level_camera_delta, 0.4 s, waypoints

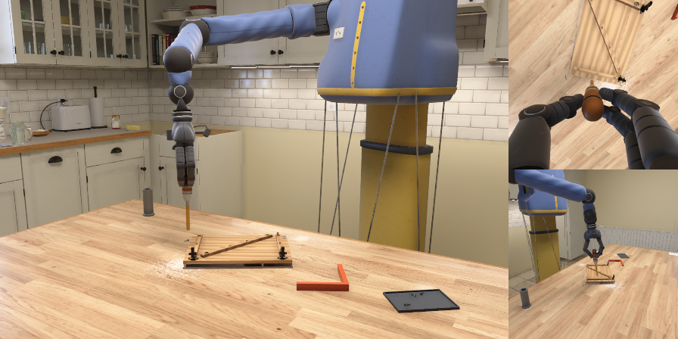R -211 294 1379, 4 99 -13, 20 -14 -97, 18, tips 0 -25 175, 15 18 177, -15 13 176. Base. Camera 523, 0 19 98, 100 0 0

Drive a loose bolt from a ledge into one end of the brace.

R491507523507442506485t500520492i500478490m500492497 B500500500
